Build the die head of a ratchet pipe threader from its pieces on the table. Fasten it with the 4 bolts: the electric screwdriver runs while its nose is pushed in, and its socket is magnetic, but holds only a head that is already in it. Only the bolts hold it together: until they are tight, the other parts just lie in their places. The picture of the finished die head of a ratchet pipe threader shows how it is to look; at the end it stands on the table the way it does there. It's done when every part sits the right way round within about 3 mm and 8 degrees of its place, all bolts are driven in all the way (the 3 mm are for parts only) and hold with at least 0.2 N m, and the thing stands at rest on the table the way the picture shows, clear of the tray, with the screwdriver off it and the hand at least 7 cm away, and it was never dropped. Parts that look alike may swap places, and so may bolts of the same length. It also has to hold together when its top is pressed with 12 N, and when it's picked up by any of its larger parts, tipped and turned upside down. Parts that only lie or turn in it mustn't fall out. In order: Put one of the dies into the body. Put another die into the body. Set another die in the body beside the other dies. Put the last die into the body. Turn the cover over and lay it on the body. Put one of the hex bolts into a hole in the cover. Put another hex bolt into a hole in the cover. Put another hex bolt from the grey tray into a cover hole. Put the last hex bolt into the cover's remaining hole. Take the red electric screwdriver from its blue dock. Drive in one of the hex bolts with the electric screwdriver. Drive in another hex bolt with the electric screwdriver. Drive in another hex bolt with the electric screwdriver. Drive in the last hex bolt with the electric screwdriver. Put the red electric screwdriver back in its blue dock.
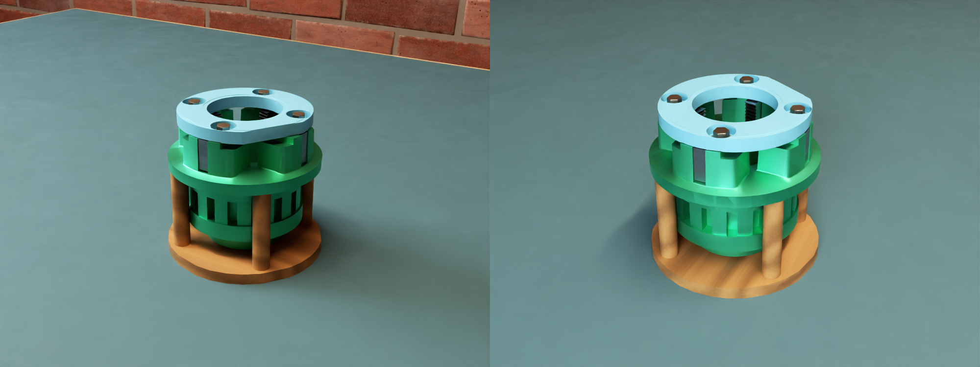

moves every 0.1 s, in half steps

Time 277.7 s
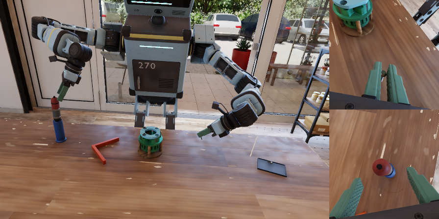C526 R390597469454587480460500592072e356533527 L543624449436566540559509580010e607584499

L398474527524496524500
L396472527524496524500
L398470525524498524500
L398470523524498524500
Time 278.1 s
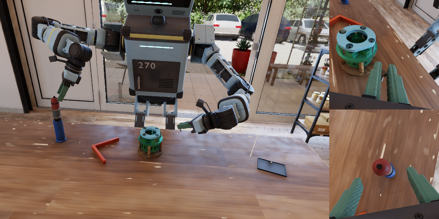C526 R390597469454587480460500592072e356533527 L523619454426548547556505583010e599590497

L402474523524498522500
L404476523524498520500
L418486519520500518500e454522493
L438504515516500514500
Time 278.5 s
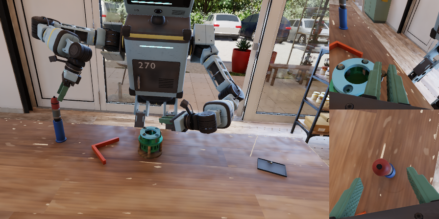C526 R390597469454587480460500592072e356533527 L501614459420526554555499583010e588596495

L462518510510498510500
L482528504
L494526500
L498516500
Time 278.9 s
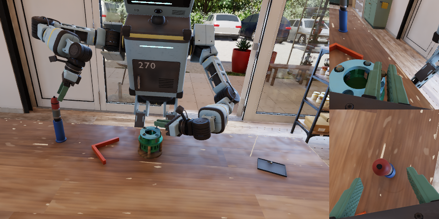C526 R390597469454587480460500592072e356533527 L497618460419522554555498584010e583599495

L500508500
hold
hold
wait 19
L500502500498502500500
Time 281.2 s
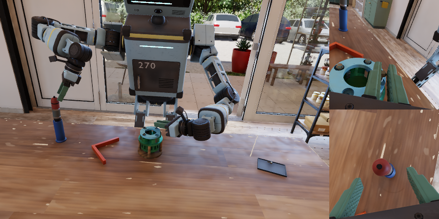C526 R390597469454587480460500592072e356533527 L497619460419522554555498584010e583600495

L500506500494502498500
L500508500494500498500
L500508500498496500500
L500506500500494500500
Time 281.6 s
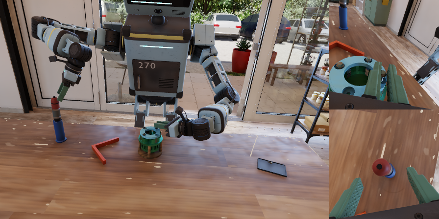C526 R390597469454587480460500592072e356533527 L497621460419524553554500584010e583600496

L500502500500494500500
L502502500500494500500
hold
L500502502500496500500
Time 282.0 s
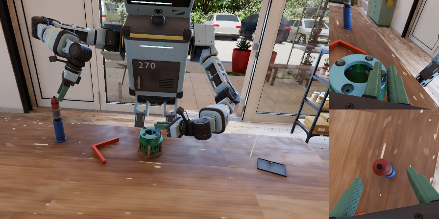C526 R390597469454587480460500592072e356533527 L498621460417524550551500586010e585601497

L498502500500494500500
L500502500500494500500
L502500500500494500500
L500500500500494500500
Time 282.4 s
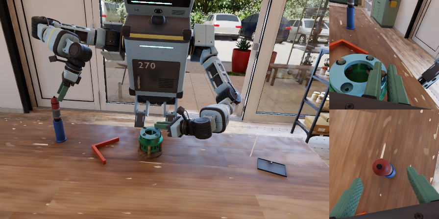C526 R390597469454587480460500592072e356533527 L497622460415524546547501588010e587601499

L500502500500496500500
L500502500500496500500
L500502500500494500500
L500502500500494500500
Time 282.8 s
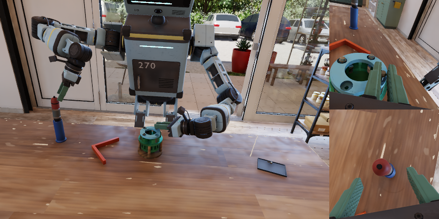C526 R390597469454587480460500592072e356533527 L497622460413524543544500590010e589602500

L500502500500496500500
L500504500
L500504500500498500500
L500504500
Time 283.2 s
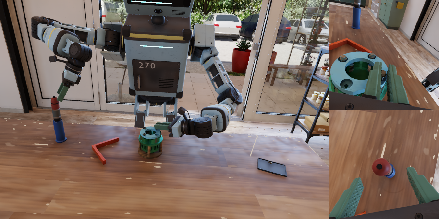C526 R390597469454587480460500592072e356533527 L497623460412524541542500591010e589603501

L500504500
hold
L500502500
hold
hold
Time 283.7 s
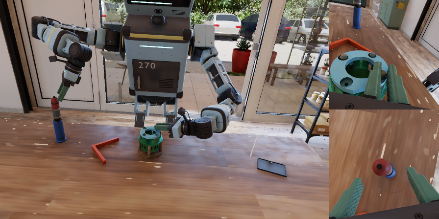C526 R390597469454587480460500592072e356533527 L497623460412524540542501591010e589603501

hold
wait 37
L500500500500500500514
L500500500500500500508
hold
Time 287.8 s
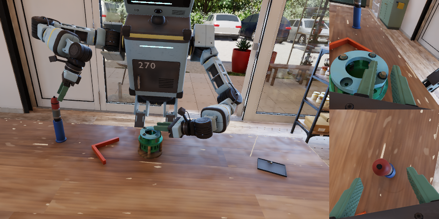C526 R390597469454587480460500592072e356533527 L497623460412524540542501591018e589603501

hold
hold
L500498500
L500494500
L502484498
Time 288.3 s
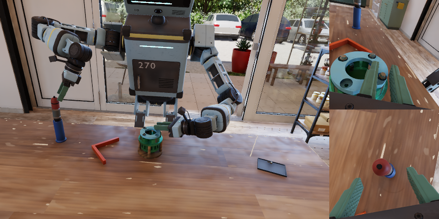C526 R390597469454587480460500592072e356533527 L497622460412524540542500591018e589603501

L504472498
L512460496494502500500
L522454494484506502500
L540468492470512502500
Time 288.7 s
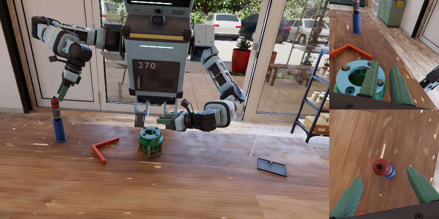C526 R390597469454587480460500592072e356533527 L500615459412526541543506590018e592600500

L558486491456516502500
L570502489446522501500e534472500
L578512485440526501500
L582518483438530503500
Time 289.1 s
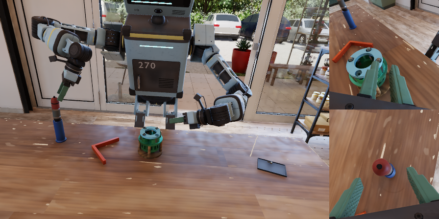C526 R390597469454587480460500592072e356533527 L516615456419543540557542570018e599594500

L582520483440534501500
L582520483440536501500
L580520483442538501500
L582518483444542501500
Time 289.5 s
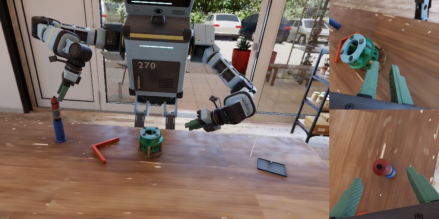C526 R390597469454587480460500592072e356533527 L534619452429559538570566528018e604591502

L582516485446544499500
L582518487448544499500
L582516485450546499500
L582516483452550497500e522474502
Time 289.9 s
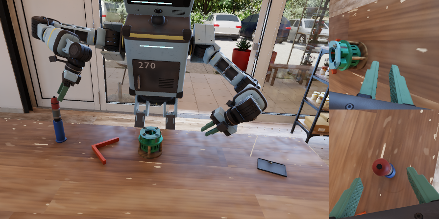C526 R390597469454587480460500592072e356533527 L552622449442574534571567478018e609587503

L582518483454552497500
L584518485456554498500
L582516485460556498500
L582516485462558496500
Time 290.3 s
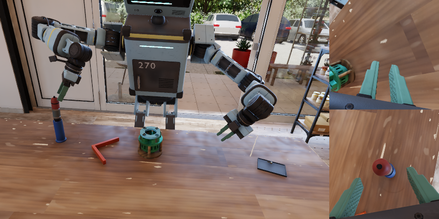C526 R390597469454587480460500592072e356533527 L567626446454584531557554438018e613582504

L582516483464560494500
L584514485466560494500
L582516485468560494500
L586516483470562492500
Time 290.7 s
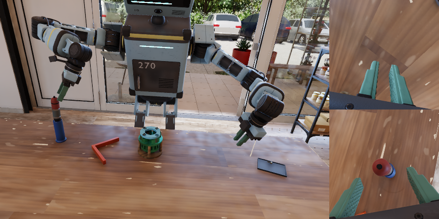C526 R390597469454587480460500592072e356533527 L585629443470592525524532408018e616579505

L584514483474564490500
L582514483478566490500
L582514481480566490500
L584514481482566488500
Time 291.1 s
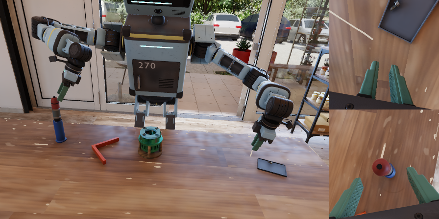C526 R390597469454587480460500592072e356533527 L606632439490598518473514405018e618576506

L584512481484566486500e510480504
L580514485488564486500
L574516487490558488500
L558530491494546490500
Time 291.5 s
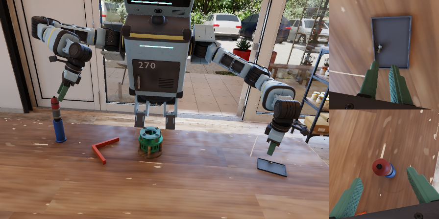C526 R390597469454587480460500592072e356533527 L622636436505599511436512424018e619573506

L544540494496532492500
L524546498498518494500
L510542502
L504528502
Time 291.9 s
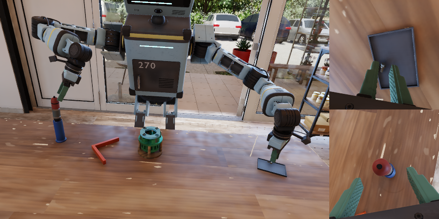C526 R390597469454587480460500592072e356533527 L627645435510599509428513432018e618576506

L502514502
hold
hold
hold
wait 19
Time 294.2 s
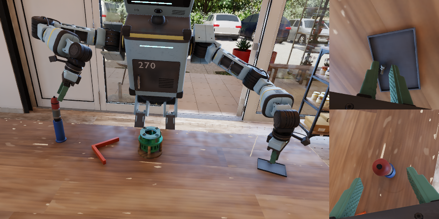C526 R390597469454587480460500592072e356533527 L627646436510599509428513432018e618576506

L500502500500500500503
L502506500
L502508500500500500495
L502510502
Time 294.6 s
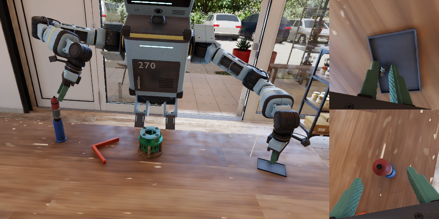C526 R390597469454587480460500592072e356533527 L627647436510599509428513432016e618577506

L502510502
L502510500
L500510500
L500512500
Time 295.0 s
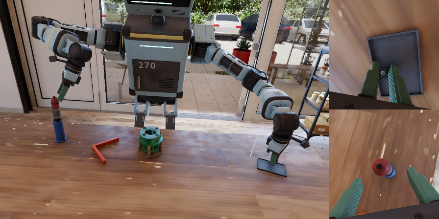C526 R390597469454587480460500592072e356533527 L628649436510599509428513432016e617577506

L500510500
L500508500
hold
hold
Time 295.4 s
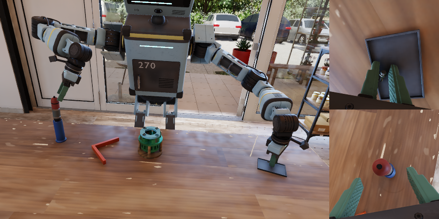C526 R390597469454587480460500592072e356533527 L628651436510599509428513432016e617578506

hold
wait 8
L498500500500500500483
hold
hold
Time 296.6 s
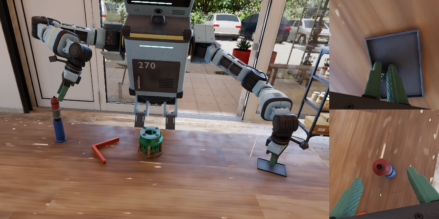C526 R390597469454587480460500592072e356533527 L628651436510599509428513432010e617578506

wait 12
L500496500
L500490500
L498474500500496500500
L490462502502490502500
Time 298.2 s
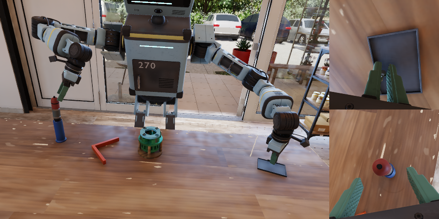C526 R390597469454587480460500592072e356533527 L627647436510599509429513430010e617577506

L470458502504478506500
L450462503506464508500
L430472505510448510500
L416478509514436512500
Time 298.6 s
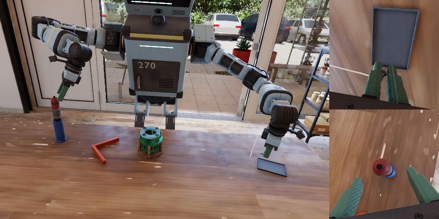C526 R390597469454587480460500592072e356533527 L615639437499599515453513413010e617576505

L408482509518432512500e480504480
L408482509522432510500
L406480507524432508500
L406482509528432508500
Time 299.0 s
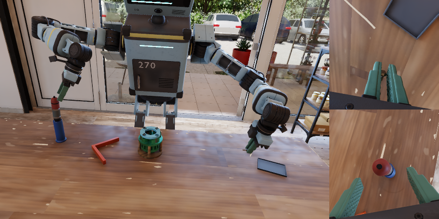C526 R390597469454587480460500592072e356533527 L595635438482595526499526404010e613578501

L406480509530434506500
L406480509532434504500
L410478509534438500500
L408478509538438500500e474508482
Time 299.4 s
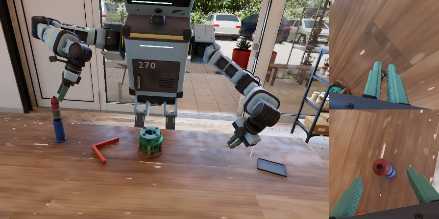C526 R390597469454587480460500592072e356533527 L575631440465587536541548423010e607581498

L408478507542440498500e478500480
L408478507544442498500
L408478509546442497500
L408476509548444495500
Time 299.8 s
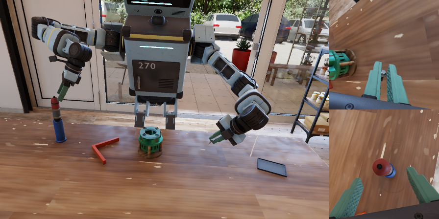C526 R390597469454587480460500592072e356534527 L555626442450575544568565466010e601583494

L410478509550448495500e466510486
L408478507552450495500
L408478507554452493500
L410482509556456491500
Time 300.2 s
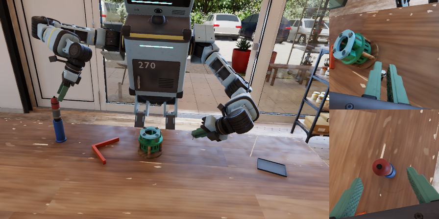C526 R390597469454587480460500592072e356533527 L538622444438561549574566512010e593586491

L410478509558460491500
L408476507560462491500
L410476507564464489500
L412476505564468489500
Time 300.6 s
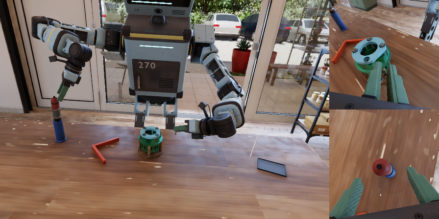C526 R390597469454587480460500592072e356533527 L516617446426541554567539563010e584590489

L412478505564472489500e458510490
L418482503560474489500
L434496503550480491500
L454512503536486492500
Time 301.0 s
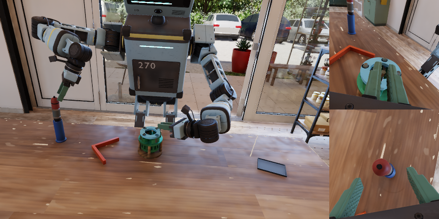C526 R390597469454587480460500592072e356533527 L502614446420526554558508581010e575592487

L476526502520494496500
L490528500508498498500
L498522500
L500512500
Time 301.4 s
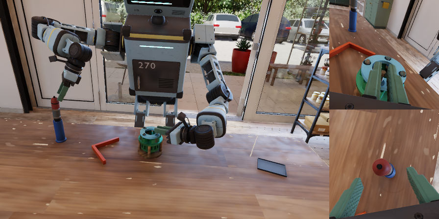C526 R390597469454587480460500592072e356533527 L498619447419522554555499583010e571594487

hold
hold
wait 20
L500502500
L500506500504498500500
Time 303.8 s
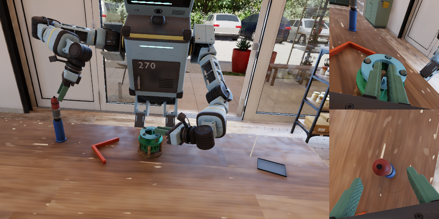C526 R390597469454587480460500592072e356533527 L498620447419522554555499583010e571594487

L498508502506498500500
L498508500504496500500
L500506500500496500500
L502504500500494500500
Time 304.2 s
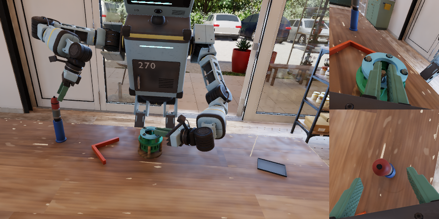C526 R390597469454587480460500592072e356533527 L498621447418521553553497585010e571595488

L500502500500494500500
L500502500500494500500
L500502500500496500500
L500504500500496500500
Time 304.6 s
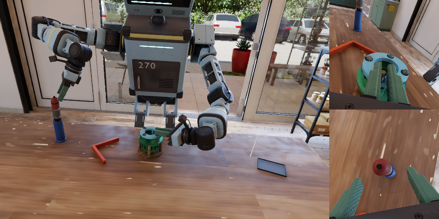C526 R390597469454587480460500592072e356533527 L498621447415521549550497587010e573597490

L500504500500494500500
L500504500500494500500
L500504500500494498500
L500504500500496498500
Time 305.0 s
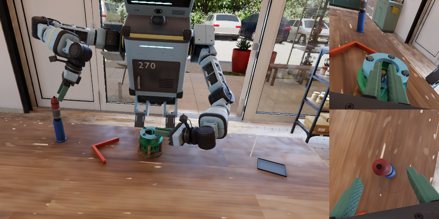C526 R390597469454587480460500592072e356533527 L498621447413520546546497589010e576598491

R500500500 L500506500500496498500
L500506500500494498500
L500506500500494498500
L500508500500494500500
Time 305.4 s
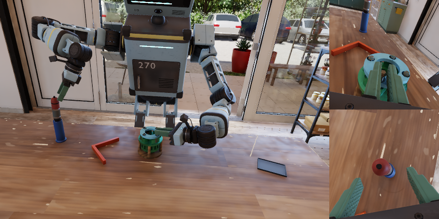C526 R390597469454587480460500592072e356533527 L498621447412520542543497590010e578599493

L500510500
L500500500500500498500
hold
hold
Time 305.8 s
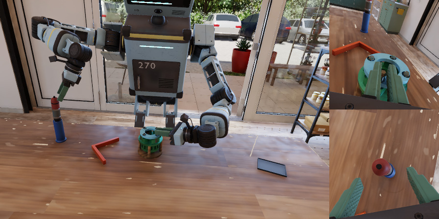C526 R390597469454587480460500592072e356533527 L498621447411520541542497591010e578600493

hold
hold
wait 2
L500500500500498500500
L500498500
